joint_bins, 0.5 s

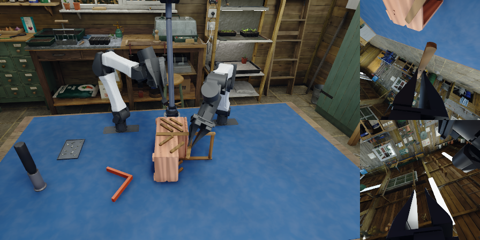R joints 50 -18 116 -33 134 -12, 402 -91 420, 95 5 30, -8 99 10, 22. L joints 28 30 52 48 82 21, 520 6 237, 59 -49 -64, 32 87 -36, 11. Camera 1113 -134 744, -82 14 -55, 15 99 2

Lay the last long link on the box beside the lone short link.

55 118 118 241 58 149 76 174 140 103 176 142 59 23
